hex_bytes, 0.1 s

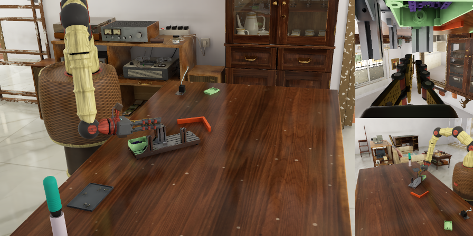R -118 692 1591, 88 15 46, -47 2 88, 6. Base. Camera 809, -2 39 92, 100 4 0

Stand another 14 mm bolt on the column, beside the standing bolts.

8128027F6800800800F94800800800
